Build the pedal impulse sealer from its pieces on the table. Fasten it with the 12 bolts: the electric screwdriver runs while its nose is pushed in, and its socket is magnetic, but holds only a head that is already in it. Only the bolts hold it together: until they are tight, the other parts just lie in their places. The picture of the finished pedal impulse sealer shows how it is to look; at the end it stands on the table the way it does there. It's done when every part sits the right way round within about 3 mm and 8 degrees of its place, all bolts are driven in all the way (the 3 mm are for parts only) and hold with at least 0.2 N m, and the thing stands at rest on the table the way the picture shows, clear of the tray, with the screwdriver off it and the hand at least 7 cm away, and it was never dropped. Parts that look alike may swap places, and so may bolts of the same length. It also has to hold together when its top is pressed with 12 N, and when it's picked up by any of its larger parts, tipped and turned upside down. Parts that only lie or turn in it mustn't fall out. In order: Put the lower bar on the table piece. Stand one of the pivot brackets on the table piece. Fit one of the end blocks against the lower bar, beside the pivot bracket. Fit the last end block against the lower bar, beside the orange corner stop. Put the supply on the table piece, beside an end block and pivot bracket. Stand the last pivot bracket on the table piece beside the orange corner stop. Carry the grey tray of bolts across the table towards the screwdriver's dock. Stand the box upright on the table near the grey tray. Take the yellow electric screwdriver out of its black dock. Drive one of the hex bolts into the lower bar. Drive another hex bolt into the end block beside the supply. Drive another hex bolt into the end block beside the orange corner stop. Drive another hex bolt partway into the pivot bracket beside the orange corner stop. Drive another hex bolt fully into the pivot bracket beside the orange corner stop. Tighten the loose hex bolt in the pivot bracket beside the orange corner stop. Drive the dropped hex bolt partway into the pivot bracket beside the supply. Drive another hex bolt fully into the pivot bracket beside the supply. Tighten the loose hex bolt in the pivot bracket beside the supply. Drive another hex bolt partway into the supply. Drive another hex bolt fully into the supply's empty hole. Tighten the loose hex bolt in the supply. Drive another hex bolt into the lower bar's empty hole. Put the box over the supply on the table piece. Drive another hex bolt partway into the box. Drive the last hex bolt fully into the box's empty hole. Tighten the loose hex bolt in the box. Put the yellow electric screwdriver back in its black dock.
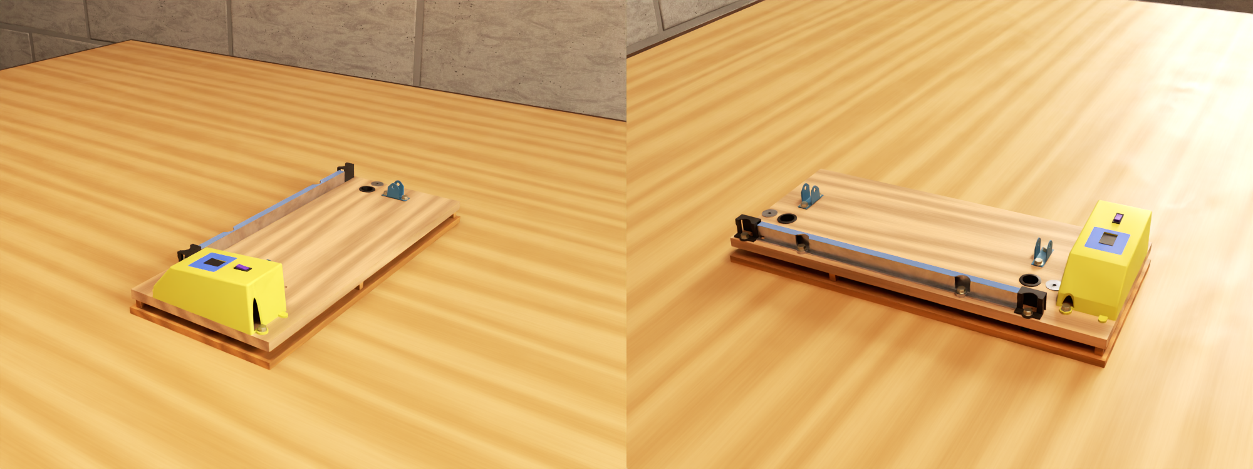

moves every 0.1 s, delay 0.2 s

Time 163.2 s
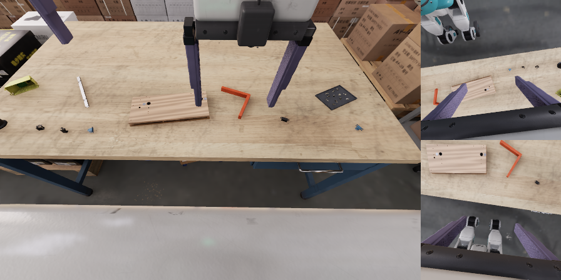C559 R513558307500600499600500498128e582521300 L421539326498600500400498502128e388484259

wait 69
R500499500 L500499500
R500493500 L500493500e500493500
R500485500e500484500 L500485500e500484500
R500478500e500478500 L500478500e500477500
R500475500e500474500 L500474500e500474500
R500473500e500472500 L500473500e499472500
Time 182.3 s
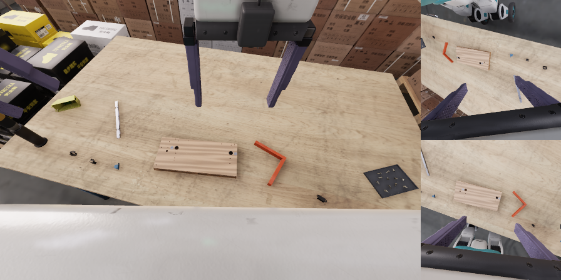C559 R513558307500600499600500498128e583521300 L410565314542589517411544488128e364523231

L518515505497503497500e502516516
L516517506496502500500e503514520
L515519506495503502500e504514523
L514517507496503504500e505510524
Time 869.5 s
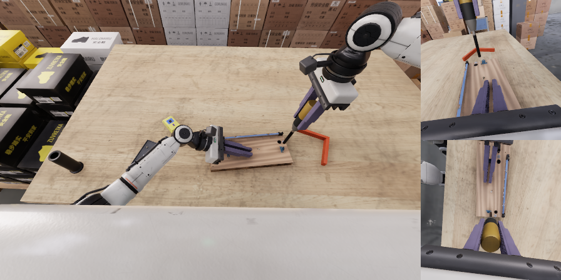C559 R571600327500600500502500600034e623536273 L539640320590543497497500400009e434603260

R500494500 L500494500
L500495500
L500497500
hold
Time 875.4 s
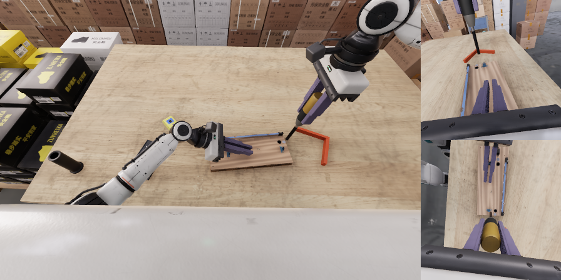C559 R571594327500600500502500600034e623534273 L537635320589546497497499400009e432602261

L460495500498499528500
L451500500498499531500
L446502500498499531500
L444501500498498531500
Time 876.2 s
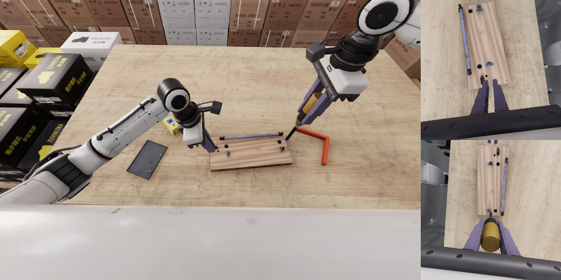C559 R571594327500600500502500600034e623534273 L499630320528596497505496400012e421588279

L461495500499499527500
L474496500499499519500
L486498499499500511500e506491508
L495499500
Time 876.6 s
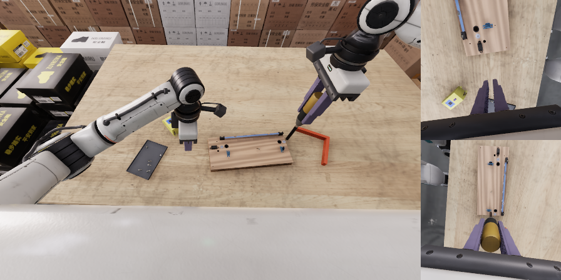C559 R571594327500600500502500600034e623534273 L480628321486599497509498400012e424579288

L499500500500500501500
hold
hold
hold
B500500497
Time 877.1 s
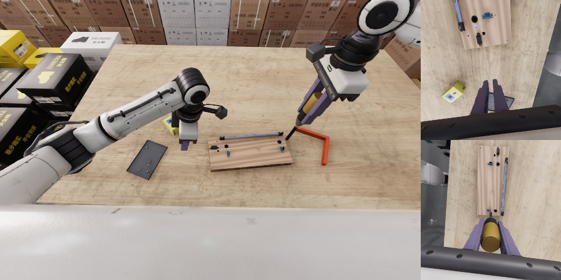C559 R571594327500600500502500600034e623534273 L478627321480598497509498400012e425577290

R504499497500501500500 L504500500500501500500 B501500487
R512499492500503500500 L511500502500503500500 B502500472
R520499487500505500500 L519500504500505500500 B503500456
R523499484500506501500 L523499503500506501500 B503500444
R521499485500506501500 L521499502500505501500 B504500437
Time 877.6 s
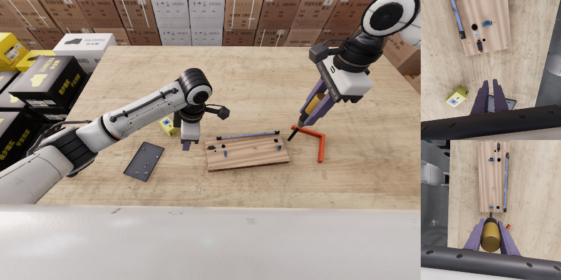C559 R574594326501600500504500600034e625534271 L480627321480598497507498400012e428577290

R516499488500504500500 L516499502500504500500 B504500435
R509500492499502499500 L509500502500503499500 B504500437
R501499498 L501500500 B504499443
R494499504500499500500 L494500499501499500500 B503499454
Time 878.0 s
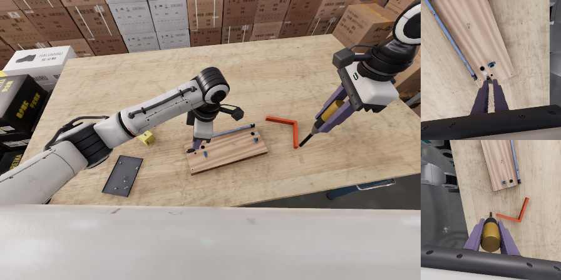C559 R582594320500600500512500599034e630534261 L489627322479598498499498400012e435576292

R487499510500497500500 L487501498501496500500 B502500468
R480499513500495499500 L480500497500495499500 B501500485
R476498516500494499500 L476500497500494499500
R478498515500494500500 L479500497500494500500
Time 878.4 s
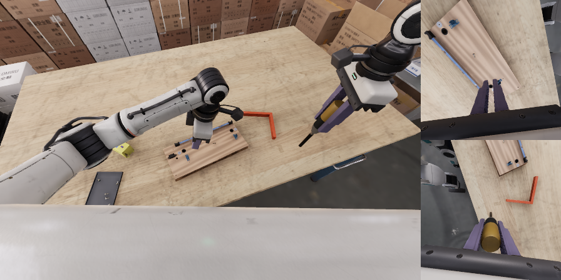C559 R580595321500600500511501599034e629534264 L487627322479598498501498400012e433577292

R486499509501496500500 L487500497e488499498
R494499504501498500500 L494500498500498500500
R498499501
hold
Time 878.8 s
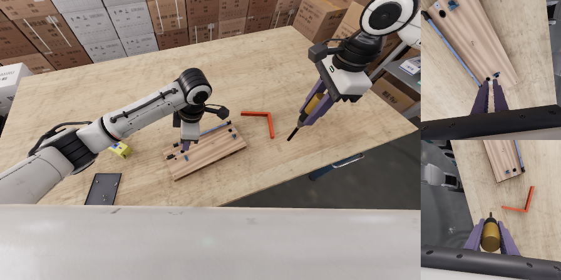C559 R572594327501600499503500600034e624535272 L479627321480598497508498400012e426578290

hold
R500499500
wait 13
L502500501
L507499503
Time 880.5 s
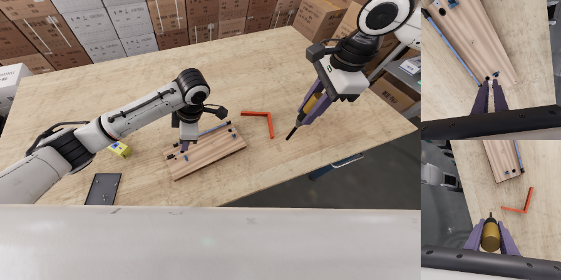C559 R571594327500600500502500600034e623535273 L478627321480598497509498400012e425577290

L515498507
L526497512
L534500516
L537506517500501500500
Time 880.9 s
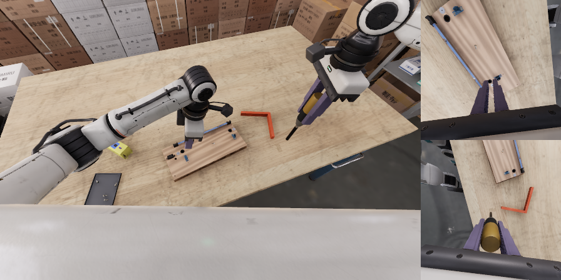C559 R571594327501600500502500600034e623535273 L483627323480598496510498400012e429577291

L533513515
L524520512
L515523507
L507518503
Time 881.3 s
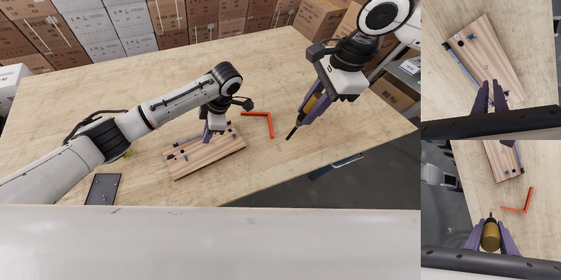C559 R571594327501600500502500600034e623535273 L498631330479598496509497400012e446574294

L502511501
hold
L500501500
hold
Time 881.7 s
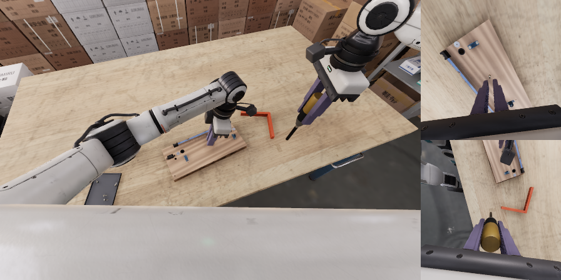C559 R571594327500600500502500600034e623535273 L501638331479598496509498400012e451574293

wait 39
L500501500
L500503500
L500506500
L500507500e500499501
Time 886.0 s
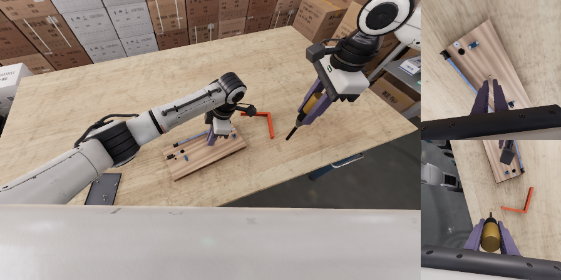C559 R571594327500600500502500600034e623535273 L501638331480598496509498400012e451575293

L500507500
L499505501
hold
L500501500
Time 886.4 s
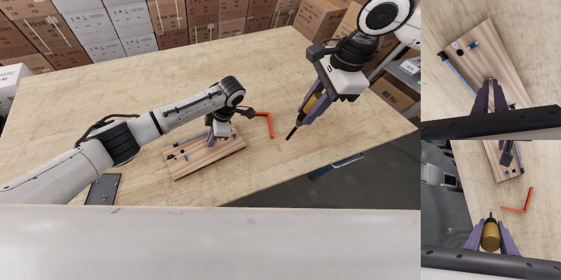C559 R571594327500600500502500600034e623535273 L501641331480598496509498400012e451575293

hold
hold
hold
L500501500500500500496
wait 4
L500501500500500500497
hold
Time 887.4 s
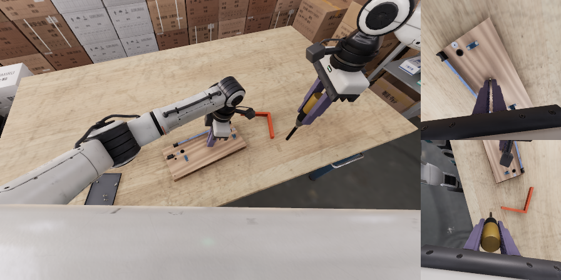C559 R571594327500600500502500600034e623535273 L501641331480598496509498400006e451575293

hold
hold
hold
hold
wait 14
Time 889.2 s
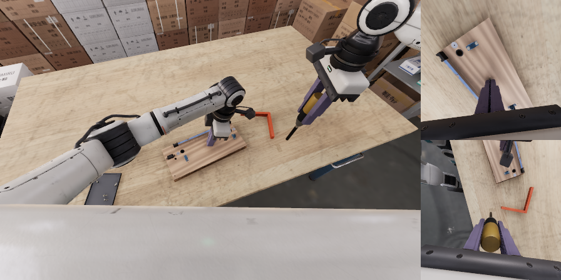C559 R571594327500600500502500600034e623535273 L501641331480598496509498400002e451575293

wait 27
L499500500
L499498500
L499494499
L497488498
L494484497
L490481495
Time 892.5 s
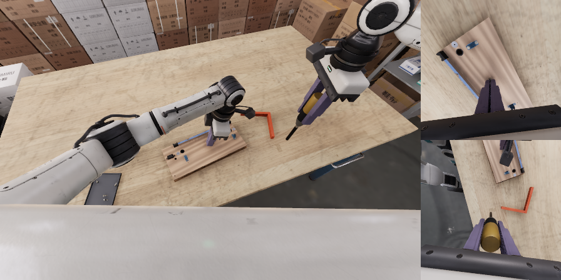C559 R571594327500600500502500600034e623535273 L500640331480598496508498400002e450575293

L489482493
L491487494
L494492496
L497496498
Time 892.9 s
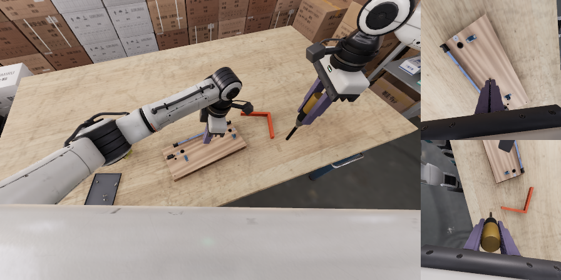C559 R571594327500600500502500600034e623535273 L497632329480598497508498400002e445574293

hold
hold
hold
hold
B500500501
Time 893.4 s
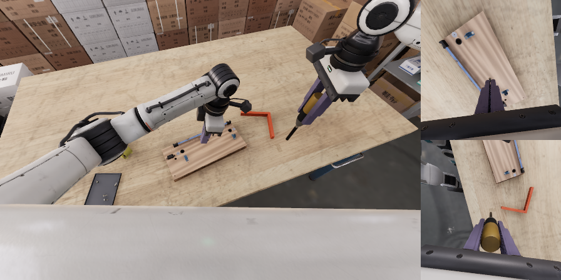C559 R571594327500600500502500600034e623535273 L495630328480598496509498400002e443574294

R497499501500499500500 L497500500500499500500 B499500509
R490499505500498500500 L490500499500497500500 B497500525
R481499511500496500500 L481500498500495500500 B495500542
R475498514500494499500 L475500498500494500500 B493500554
R475498512500494499500 L477500497500494500500e479502497 B492500562
